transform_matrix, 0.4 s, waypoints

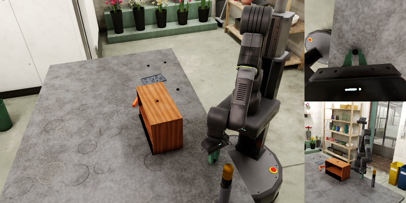R 495 87 26, 1 0 -100, 97 -25 1, 17. Base. Camera 1143 447 867, -55 -60 -59, -69 72 -8
matrix: 0.249 0.968 0.011 0.495 0.968 -0.249 0.000 0.087 0.003 0.011 -1.000 0.026; gripper: 0.017
base: 0.000 0.000 0.000

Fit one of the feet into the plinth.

matrix: 0.053 0.995 0.086 0.517 0.929 -0.018 -0.369 0.049 -0.365 0.099 -0.926 0.129; gripper: 0.000
